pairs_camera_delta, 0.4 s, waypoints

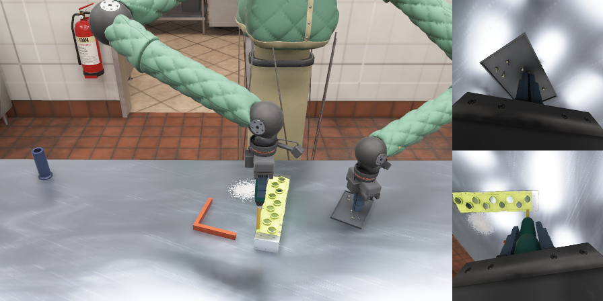R 92 99 1074, 0 83 56, -2 56 -83, 34. L 410 176 1274, 0 83 56, 28 54 -79, 2. Base. Camera 877, 0 -83 -56

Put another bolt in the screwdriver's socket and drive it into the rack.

R: position x=+0 y=+3 z=+3 rotation rx=-0.3 ry=+0.2 rz=-0.3 grip=-34 | L: position x=+0 y=+0 z=+0 rotation rx=-0.1 ry=+0.0 rz=+0.0 grip=-1 | base forward=+0 left=+0 turn_left=+0.0
